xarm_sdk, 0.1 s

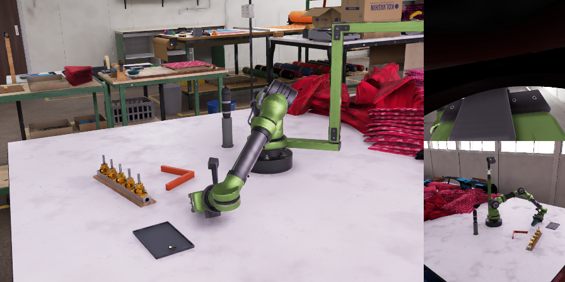R 378 -90 19, -66 -62 -42, 69 -72 -1, 8. Camera 1451 399 540, -89 -36 -29, -37 93 -4
arm.set_servo_cartesian([377.6, -89.7, 19.2, -179.3, 65.3, 44.2])
arm.set_gripper_position(75)

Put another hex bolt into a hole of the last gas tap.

arm.set_servo_cartesian([377.6, -89.7, 31.2, -179.2, 65.3, 44.3])
arm.set_gripper_position(3)
